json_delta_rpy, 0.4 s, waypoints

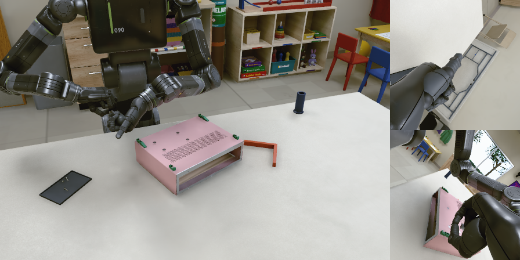R 287 -126 211, 3 41 -91, -17 90 39, 0, tips 17 39 106, 19 52 108, 7 45 62, -10 43 56, -22 42 51. L 487 -167 307, 6 -96 28, -45 23 87, 0, tips 66 -95 80, 21 -42 77, 5 -34 70, -11 -32 68, -29 -46 76. Base. Camera 1390 -193 792, -81 27 -52, 32 95 0

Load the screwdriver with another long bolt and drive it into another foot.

{"right": {"position": {"x": 2.0, "y": 5.9, "z": 2.4}, "thumb": {"thumb_x": 0.1, "thumb_y": 3.8, "thumb_z": -1.3}, "index": {"index_x": 1.3, "index_y": -5.3, "index_z": -4.1}, "middle": {"middle_x": 0.0, "middle_y": -0.2, "middle_z": 0.1}, "ring": {"ring_x": -0.1, "ring_y": 0.2, "ring_z": -0.3}, "little": {"little_x": 0.8, "little_y": -0.8, "little_z": 0.4}}, "left": {"position": {"x": 0.1, "y": 0.1, "z": 0.4}, "rotation": {"roll": 0.3, "pitch": 0.3, "yaw": 0.0}, "thumb": {"thumb_x": -1.5, "thumb_y": -0.9, "thumb_z": 0.0}, "index": {"index_x": 0.3, "index_y": -1.1, "index_z": -3.2}, "middle": {"middle_x": 0.0, "middle_y": -2.2, "middle_z": -4.7}, "ring": {"ring_x": -0.1, "ring_y": -1.3, "ring_z": -3.6}, "little": {"little_x": -0.1, "little_y": 0.2, "little_z": -1.2}}, "base": {"forward": 0.0, "left": -0.1, "turn_left": 0.0}}
